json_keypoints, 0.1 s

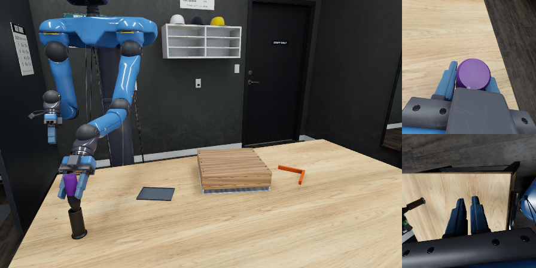R 405 -97 951, 49 17 -86, -75 -41 -51, 12. L 810 248 922, 77 8 -63, 10 -100 0, 41. Base. Camera 1423 706 1317, -95 -8 -30, -8 100 -1
{"right": {"points": [346.1, -117.6, 1053.4, 416.7, -90.5, 958.9, 392.7, -103.5, 942.5]}, "left": {"points": [717.7, 238.5, 998.0, 813.2, 217.6, 922.1, 807.4, 277.9, 922.3]}, "base": [0.0, 0.0, 0.000]}

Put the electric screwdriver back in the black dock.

{"right": {"points": [346.5, -117.6, 1052.8, 417.0, -90.5, 958.2, 393.0, -103.6, 941.9]}, "left": {"points": [717.7, 238.4, 990.5, 812.5, 222.1, 914.4, 807.6, 272.7, 914.5]}, "base": [0.0, 0.1, 0.000]}
